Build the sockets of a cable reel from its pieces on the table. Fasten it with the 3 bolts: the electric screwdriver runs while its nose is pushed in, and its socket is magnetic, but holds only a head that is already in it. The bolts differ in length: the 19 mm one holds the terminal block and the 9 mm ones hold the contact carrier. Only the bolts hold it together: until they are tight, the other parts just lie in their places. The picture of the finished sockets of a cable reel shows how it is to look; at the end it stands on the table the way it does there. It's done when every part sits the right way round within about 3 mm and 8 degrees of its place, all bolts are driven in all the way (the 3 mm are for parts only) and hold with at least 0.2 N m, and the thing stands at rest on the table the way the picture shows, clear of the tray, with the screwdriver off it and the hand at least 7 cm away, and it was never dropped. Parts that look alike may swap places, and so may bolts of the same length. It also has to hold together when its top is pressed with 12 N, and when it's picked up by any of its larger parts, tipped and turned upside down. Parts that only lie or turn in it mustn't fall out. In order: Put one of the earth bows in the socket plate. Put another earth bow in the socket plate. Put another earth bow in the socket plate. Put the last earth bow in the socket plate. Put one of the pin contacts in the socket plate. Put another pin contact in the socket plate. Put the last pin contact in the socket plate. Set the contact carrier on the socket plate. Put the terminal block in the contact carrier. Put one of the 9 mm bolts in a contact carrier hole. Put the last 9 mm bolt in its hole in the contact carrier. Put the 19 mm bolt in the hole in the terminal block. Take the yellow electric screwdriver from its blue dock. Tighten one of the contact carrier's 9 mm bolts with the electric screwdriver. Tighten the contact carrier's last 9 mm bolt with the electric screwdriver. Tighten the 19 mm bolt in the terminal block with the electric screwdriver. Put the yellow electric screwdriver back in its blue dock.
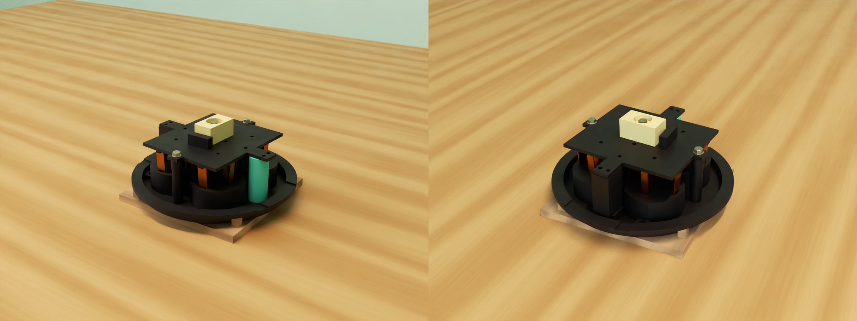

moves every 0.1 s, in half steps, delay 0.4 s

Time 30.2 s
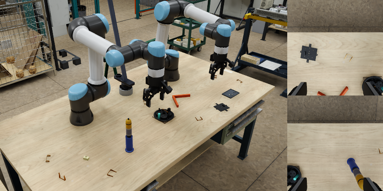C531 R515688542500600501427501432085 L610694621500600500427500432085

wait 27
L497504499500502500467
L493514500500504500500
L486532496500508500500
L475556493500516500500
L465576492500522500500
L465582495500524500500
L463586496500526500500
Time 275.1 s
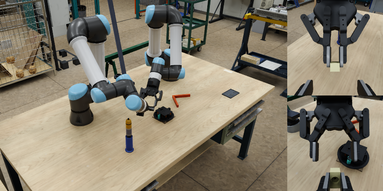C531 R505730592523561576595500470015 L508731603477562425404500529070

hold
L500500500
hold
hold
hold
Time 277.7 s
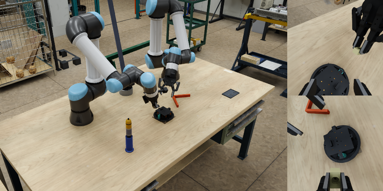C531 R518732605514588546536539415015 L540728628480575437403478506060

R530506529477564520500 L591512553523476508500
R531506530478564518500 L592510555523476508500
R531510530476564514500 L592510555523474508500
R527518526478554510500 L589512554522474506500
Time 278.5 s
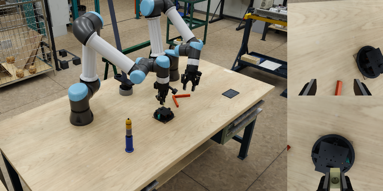C531 R531736618503600507440507420015 L578732651485588456412468464060

R500508500500500500500 L590506552520474502500
L594506554520472502500
L592506555521472500500
L590508556521472500500
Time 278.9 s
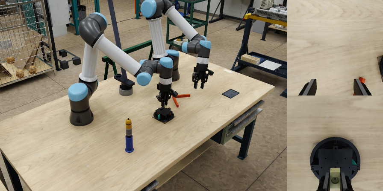C531 R534743621500600499425499434015 L597735663489593466423470443060

L590510552521472500500
L589510550518472499500
L588510553518472499500
L587510554519472496500
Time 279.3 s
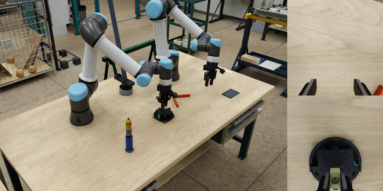C531 R534744621500600499425499434015 L616736675492597477437477426060

L586512552519472496500
L576516544516474495500
L559526533511480496500
L540532521507488496500
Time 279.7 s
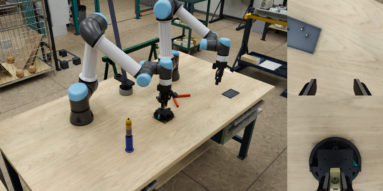C531 R534744621500600499425499434015 L635738686495599488454487412060

L519528510
L506518503
L500508500502500499500
hold
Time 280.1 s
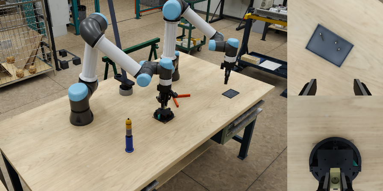C531 R534744621500600499425499434015 L650742695498600498470498404060

L500500500
hold
hold
hold
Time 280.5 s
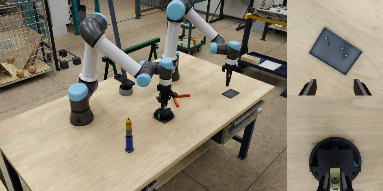C531 R534744621500600499425499434015 L653746696499600500472499404060

R500502500
R500510500499500498500
R500518500
R499520498499498498500
R499518498
R500514500
R500508500
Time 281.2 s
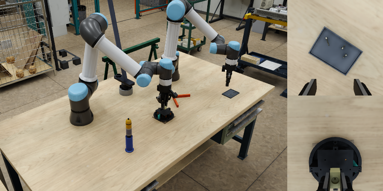C531 R534745621500600499425499434015 L653746696499600500472500404060

hold
hold
hold
hold
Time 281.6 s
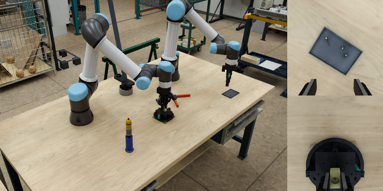C531 R534749621501600498426500433015 L653746696499600500472500404060

hold
hold
hold
R500502500
hold
R500502500
R500502500
R500504500
hold
R500502500
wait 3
R498502501
hold
R500502500
hold
hold
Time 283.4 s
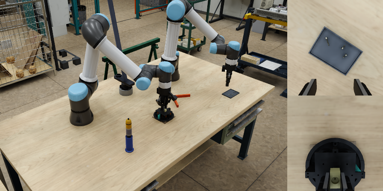C531 R534749621501600498426500433015 L653746696499600500472500404060

R500502500
hold
R500502500
hold
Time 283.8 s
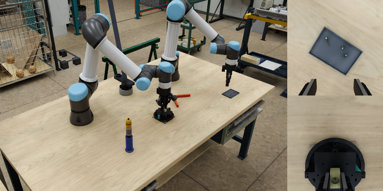C531 R534750621501600498426500433015 L653746696499600500472500404060

hold
hold
hold
R500502500500500500515
R500502500500500500508
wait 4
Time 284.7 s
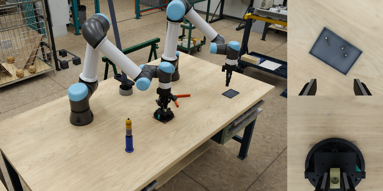C531 R534750621501600498426500433030 L653746696499600500472500404060

hold
R500494500
R500486500
R500478500
R500476500
R500478500
R500484500
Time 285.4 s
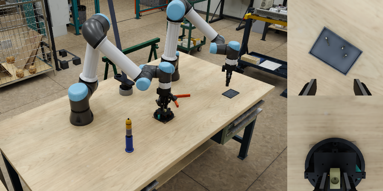C531 R534750621501600498426500433024 L653746696499600500472500404060

R500490500
hold
hold
hold
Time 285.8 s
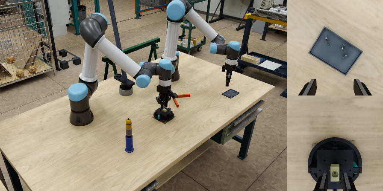C531 R534745621501600498426500433024 L653746696499600500472500404060

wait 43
L500500500500498500460
R491498492 L500500500498490497460
R476492479 L502500499495478496460
R458484460 L502500499492460493500
R441480442 L503500498485442490500
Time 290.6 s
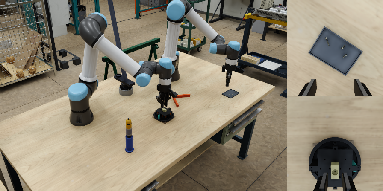C531 R534744621501600498426500433024 L653746696499600500472500404060

R432474435 L503498498481432490500
R431472434 L504498500479430491500
R432474435 L502500499477432492500
R430474435 L502500499474430494500
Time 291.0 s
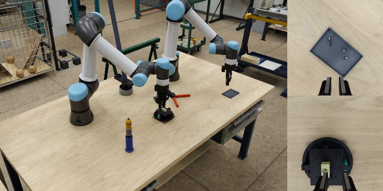C531 R529742616501600498426500433024 L653746696503600497489497401013

R437478444 L503500498473432497500
R446482451 L503500498472432500500
R461488465 L503500501469432502500
R477492476 L503500501467434503500
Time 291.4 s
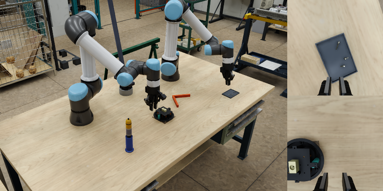C531 R514736602502600499426501433024 L654746696514598486539482410013

R489496488 L503500501465434504500
R495500496 L503500498463436508500
L504500500461436509500
L503500501460440511500
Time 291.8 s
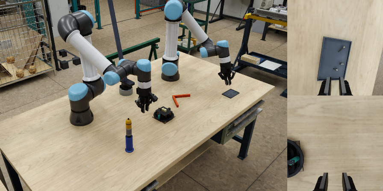C531 R503732592502600499426501433024 L654745696524594475578466447013

L503500501459440512500
L504500500457442513500
L504502500455442514500
L504504500456446516500
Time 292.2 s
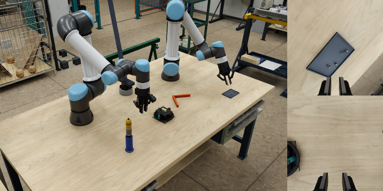C531 R501732590502600499426500433024 L655745695534587465593463500013

L507520496461458513500
L509538492471472510500
L507540492484486505500
L503532494
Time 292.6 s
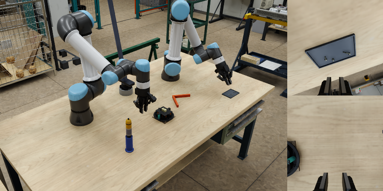C531 R501732590501600498426500433024 L656745696544579456585481550013

L502518496
L502508499500500500500
hold
L500500500
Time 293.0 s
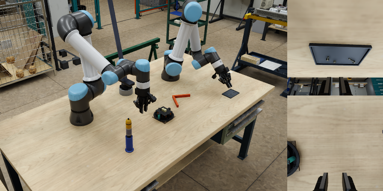C531 R501732590501600498426500433024 L657751694549572451571500570013

hold
hold
hold
hold
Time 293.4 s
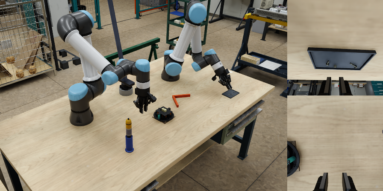C531 R501732590501600498426500433024 L658753694549572451571500571013

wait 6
L502504496500502500500
L511514491500508500500
L517524485500514500500
L519530482500518500500
L519530482500516500500
L514522485
L507514492
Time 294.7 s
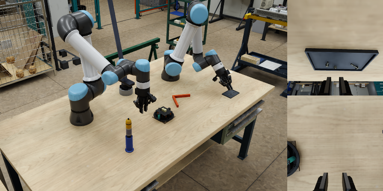C531 R501732590501600498426500433024 L659755693547572449573500568013

L503508498499502498500
L500506500
L500502500500500500500
hold
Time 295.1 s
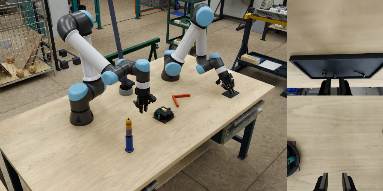C531 R501732590501600498426500433024 L663761689542572445579500561013

hold
hold
L500500500500500500493
L500500500500500500493
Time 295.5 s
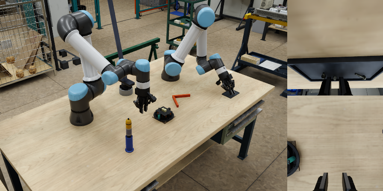C531 R501732590501600498426500433024 L663762689542572445580500561013

L500502500500500500494
hold
hold
hold
hold
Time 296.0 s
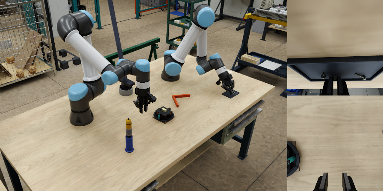C531 R501732590501600498426500433024 L663762689542572445580500561006

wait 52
L500496500
L499482503
L495460503500502500500
L483432503504506495500
L466418497508514491500
L442432483516526484500
L420450470524536477500
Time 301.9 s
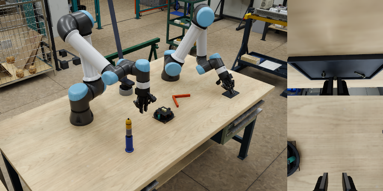C531 R501732590501600498426500433024 L663760689542572445579500561006

L412462463526542473500
L408468461528544472500
L405474460528544472500
L405474460527546471500
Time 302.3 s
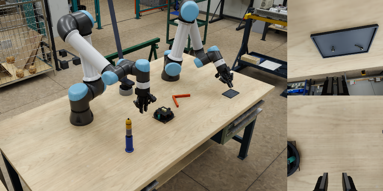C531 R501732590501600498426500433024 L655745688541572445585490551006

L405474460527546471500
L406472458526546473500
L410474457524546474500
L409476455526548473500
